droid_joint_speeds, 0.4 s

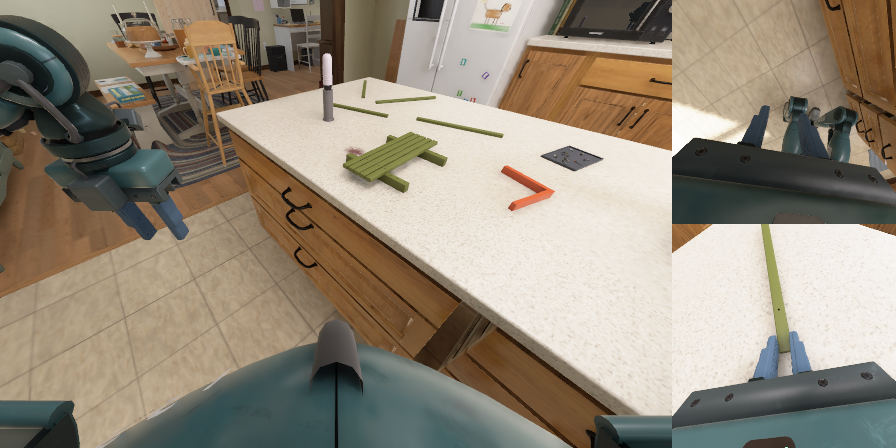R joints 93 70 -108 35 -119 53 63, 424 -859 16, 11 -74 -67, -99 -14 -1, 17. L joints 102 67 -79 125 -73 105 61, 345 263 97, 0 0 -100, 0 -100 0, 40. Torso joints 174. Base. Head 0 45. Camera 111 0 345, 71 0 -71, 0 -100 0

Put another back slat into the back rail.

[0.03, -0.01, -0.12, -0.01, 0.07, -0.04, 0.02, 1.00, 0.00, 0.02, -0.03, 0.01, -0.02, -0.03, -0.01, 0.64, 0.087, 0.000, 0.000, 0.000, 0.00, 0.00]
